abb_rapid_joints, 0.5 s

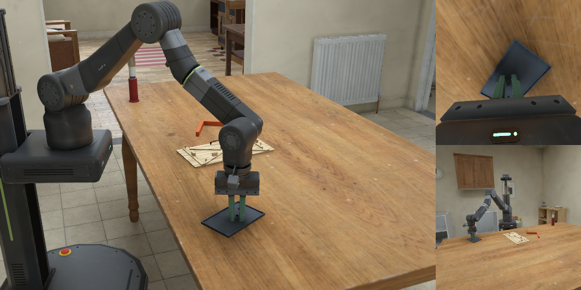R joints 30 64 60 0 56 65, 578 -379 775, 1 0 -100, -100 10 -1, 13. Torso joints 432. Base. Camera 490 -1420 1420, 3 92 -39, 100 -3 0
MoveAbsJ [30.3,64.3,59.9,0.2,55.8,65.3], vmax, fine, tool0;
g_MoveTo 13.2;
Set_torso [431.9];
Set_base [0.0,0.0,0.0];

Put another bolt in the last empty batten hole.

MoveAbsJ [29.6,64.0,60.6,0.1,55.4,65.9], vmax, fine, tool0;
g_MoveTo 10.8;
Set_base [0.1,-0.1,0.0];
